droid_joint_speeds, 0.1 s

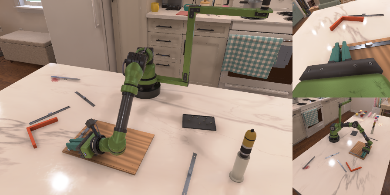R joints -14 68 -9 70 -91 94 -72, 515 -128 27, -3 -95 -32, -100 3 0, 10. Camera 988 351 632, -79 -28 -54, -33 95 -1

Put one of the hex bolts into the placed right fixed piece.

[-0.01, -0.05, -0.01, 0.03, 0.00, 0.00, -0.02, 0.78]
